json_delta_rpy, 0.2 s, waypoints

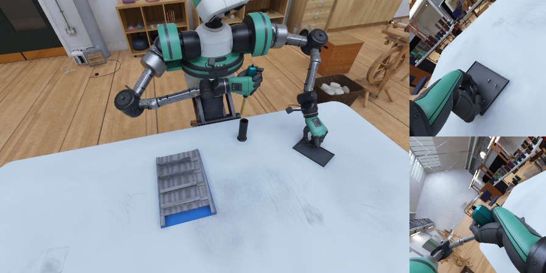R 314 116 325, -47 88 4, 88 46 9, 0, tips 35 64 103, 20 37 72, 5 36 73, -9 32 70, -21 29 69. L 470 344 -1, 8 1 -100, -99 -11 -8, 0, tips 18 -37 106, 19 -57 108, 6 -43 74, -10 -40 66, -21 -39 60. Base. Camera 958 -240 694, -69 13 -71, 23 97 -5

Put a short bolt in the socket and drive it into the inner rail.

{"right": {"position": {"x": -0.2, "y": -0.2, "z": 0.3}, "rotation": {"roll": -0.4, "pitch": -0.2, "yaw": 0.0}, "thumb": {"thumb_x": -1.9, "thumb_y": 10.3, "thumb_z": -6.5}, "index": {"index_x": 0.3, "index_y": 6.1, "index_z": -20.9}, "middle": {"middle_x": -1.0, "middle_y": 7.0, "middle_z": -23.0}, "ring": {"ring_x": -0.7, "ring_y": 10.2, "ring_z": -23.9}, "little": {"little_x": 0.0, "little_y": 9.0, "little_z": -24.0}}, "left": {"position": {"x": 0.0, "y": 0.1, "z": -2.3}, "thumb": {"thumb_x": 0.0, "thumb_y": -4.9, "thumb_z": 0.2}, "index": {"index_x": 0.0, "index_y": 5.0, "index_z": 0.0}, "middle": {"middle_x": 0.0, "middle_y": 0.0, "middle_z": 0.1}, "ring": {"ring_x": 0.0, "ring_y": 0.0, "ring_z": 0.1}, "little": {"little_x": 0.3, "little_y": -0.2, "little_z": -0.8}}}
